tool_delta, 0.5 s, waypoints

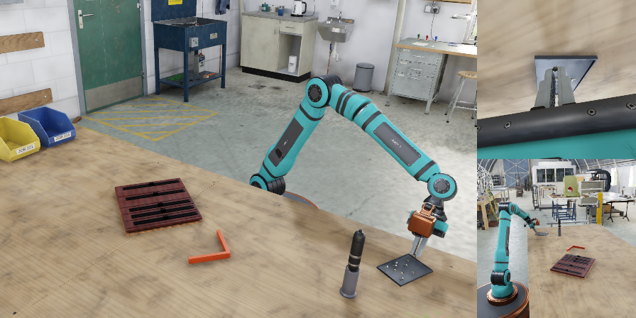R 609 825 1102, -33 87 -37, 75 0 -66, 6. Base. Camera 858, 2 43 90, 100 -5 0

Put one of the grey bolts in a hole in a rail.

R506499505505493508501 B500499500
